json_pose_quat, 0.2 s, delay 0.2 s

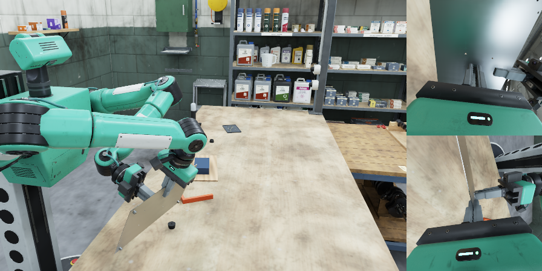R 573 -201 247, -40 14 -91, -86 29 43, 1. L 536 -188 197, 86 -28 -42, 40 -14 91, 7. Base. Camera 850 -977 720, -19 92 -35, 98 21 0
{"right": {"position": [0.573, -0.201, 0.247], "rotation": [0.126, 0.568, -0.793, -0.178], "gripper": 0.001}, "left": {"position": [0.536, -0.188, 0.197], "rotation": [0.433, 0.686, 0.491, 0.316], "gripper": 0.007}, "base": [0.000, 0.000, 0.000]}

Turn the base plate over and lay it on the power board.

{"right": {"position": [0.574, -0.202, 0.248], "gripper": 0.030}, "left": {"rotation": [0.435, 0.686, 0.491, 0.316], "gripper": 0.000}}
